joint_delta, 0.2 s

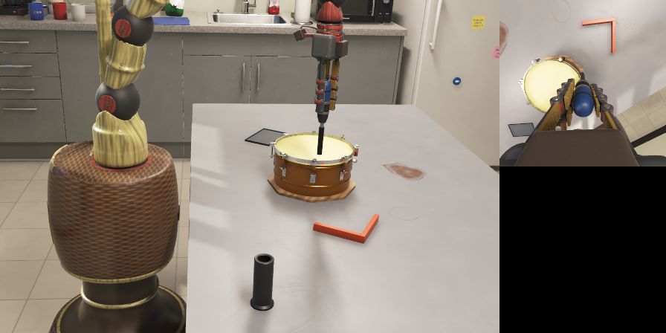R joints 23 15 9 80 -1 76 12, 586 -239 287, 0 -1 -100, -58 -81 0, 30. Torso joints 55. Base. Camera 264 -1623 694, 9 92 -39, 100 -8 3

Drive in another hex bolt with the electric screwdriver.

R494503500498495504507470
